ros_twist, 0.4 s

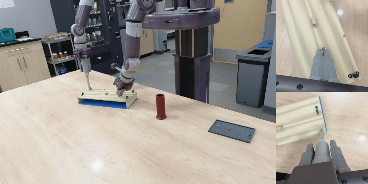R 494 -278 168, 1 1 -100, 39 -92 0, 35. L 442 -50 59, 0 -59 -81, -100 1 0, 2. Base. Camera 1031 804 487, -59 -70 -39, -73 67 -10

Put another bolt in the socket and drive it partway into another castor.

right_twist: {linear: {x: 0.001, y: -0.001, z: 0.018}, angular: {x: 0.00, y: 0.00, z: 0.00}}
right_gripper: {position: 0.000}
left_twist: {linear: {x: 0.001, y: 0.000, z: -0.003}, angular: {x: 0.00, y: 0.00, z: 0.00}}
left_gripper: {position: 0.000}
cmd_vel: {linear: {x: 0.000, y: 0.000}, angular: {z: 0.000}}
